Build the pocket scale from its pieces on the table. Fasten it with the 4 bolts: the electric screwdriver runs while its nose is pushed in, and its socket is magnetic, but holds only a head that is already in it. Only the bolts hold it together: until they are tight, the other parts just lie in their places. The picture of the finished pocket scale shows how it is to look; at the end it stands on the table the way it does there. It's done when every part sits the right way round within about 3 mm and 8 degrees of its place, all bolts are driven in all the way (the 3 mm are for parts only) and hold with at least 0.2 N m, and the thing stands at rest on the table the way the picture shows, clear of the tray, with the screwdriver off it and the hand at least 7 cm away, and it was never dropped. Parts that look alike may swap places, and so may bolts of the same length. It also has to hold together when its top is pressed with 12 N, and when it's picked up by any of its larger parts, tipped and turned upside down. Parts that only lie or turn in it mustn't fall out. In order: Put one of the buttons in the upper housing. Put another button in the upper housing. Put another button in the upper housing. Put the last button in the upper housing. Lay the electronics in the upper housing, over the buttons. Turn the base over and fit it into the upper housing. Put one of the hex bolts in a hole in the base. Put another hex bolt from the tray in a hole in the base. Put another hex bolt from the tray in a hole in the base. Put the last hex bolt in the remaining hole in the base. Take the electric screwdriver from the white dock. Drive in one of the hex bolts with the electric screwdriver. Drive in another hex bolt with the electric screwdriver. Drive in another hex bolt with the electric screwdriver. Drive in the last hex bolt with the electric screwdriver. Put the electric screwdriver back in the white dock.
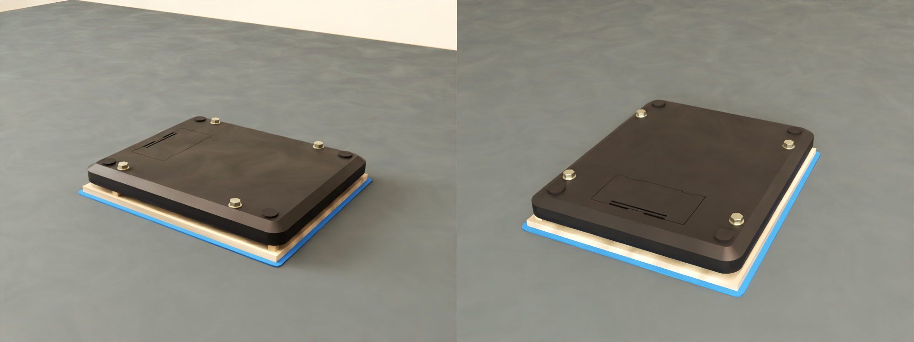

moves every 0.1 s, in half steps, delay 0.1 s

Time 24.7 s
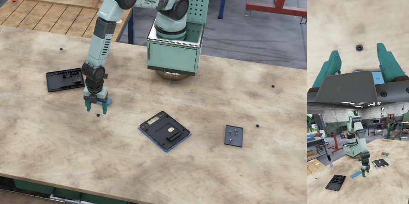C544 R448800548500600499402500519065e477672580

R500500500500500500497
hold
R500500500500500500497
hold
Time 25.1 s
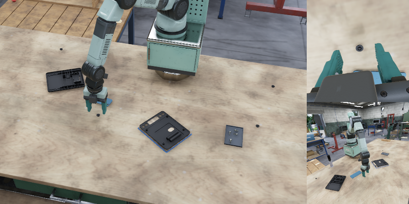C544 R448800548500600499402500519059e477672580

R500500500500500500497
hold
R500500500500500500497
hold
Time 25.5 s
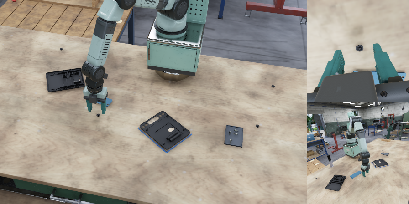C544 R448800548500600499402500519053e477672580

R500500500500500500497
hold
R500500500500500500497
hold
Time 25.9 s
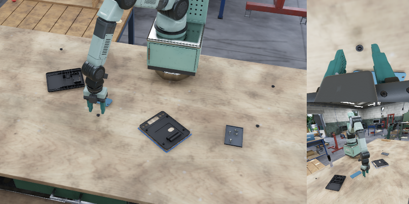C544 R448800548500600499402500519047e477672580

R500500500500500500497
hold
R500500500500500500497
hold
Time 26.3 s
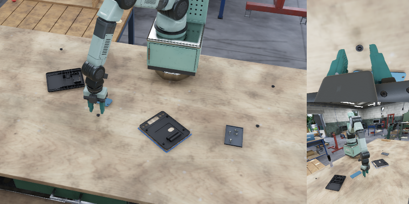C544 R448800548500600499402500519041e477672580

R500500500500500500497
hold
R500500500500500500497
hold
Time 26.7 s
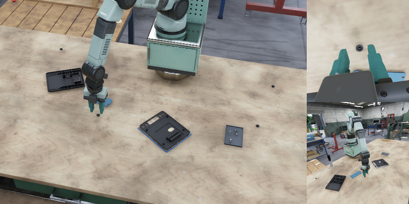C544 R448800548500600499402500519035e477672580

R500500500500500500497
hold
R500500500500500500497
hold
